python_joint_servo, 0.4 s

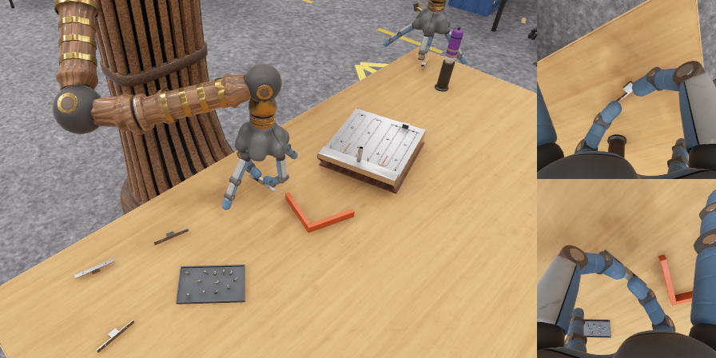R joints 47 49 -86 105 51 -103 47, 620 -159 828, -1 -1 -100, 100 9 -1, 11, tips 0 -15 163, 128 0 171, 0 16 163, -127 0 172. L joints 91 70 -97 77 72 -79 -80, 506 774 798, -1 0 -100, -35 94 0, 29, tips 0 24 163, 146 0 158, 0 -24 163, -144 0 160. Torso joints 359. Base. Camera 1263 -748 1630, -53 51 -68, 69 73 0
right.servo_j([0.820, 0.862, -1.503, 1.834, 0.891, -1.797, 0.823])
right.gripper.move(0.011)
right.move_thumb(0.000, -0.015, 0.163)
right.move_index(0.128, 0.000, 0.171)
right.move_middle(0.000, 0.016, 0.163)
right.move_ring(-0.127, 0.000, 0.172)
left.servo_j([1.584, 1.219, -1.701, 1.345, 1.251, -1.374, -1.400])
left.gripper.move(0.029)
left.move_thumb(0.000, 0.024, 0.163)
left.move_index(0.146, 0.000, 0.158)
left.move_middle(0.000, -0.024, 0.163)
left.move_ring(-0.144, 0.000, 0.160)
torso.move(0.359)
base.move(0.000, 0.000, 0.000)

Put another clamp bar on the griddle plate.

right.servo_j([0.597, 0.904, -1.418, 1.761, 0.925, -1.803, 0.889])
right.gripper.move(0.000)
right.move_thumb(0.000, -0.012, 0.161)
right.move_index(0.135, 0.000, 0.166)
right.move_middle(0.000, 0.011, 0.160)
left.servo_j([1.585, 1.219, -1.701, 1.347, 1.251, -1.375, -1.399])
left.move_thumb(0.000, 0.025, 0.163)
left.move_ring(-0.147, 0.000, 0.157)
